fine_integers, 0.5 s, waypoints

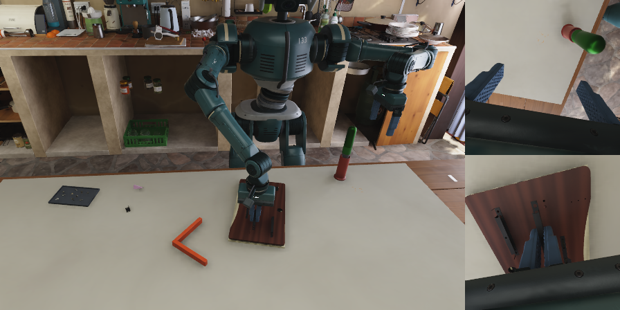R 544 -154 810, 0 1 -100, -24 -97 -1, 7. L 372 299 1048, 0 0 -100, -100 1 0, 108. Base. Camera 1274 -316 1543, -83 10 -55, 10 99 2
54368,-15377,80993,-31103,3724,-54,680,37219,29927,104843,-22107,22263,-19,10759,0,0,0

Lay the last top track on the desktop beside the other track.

54149,-16139,80067,-31087,3860,-54,448,37213,29925,104841,-22108,22265,-17,10759,15,1,1
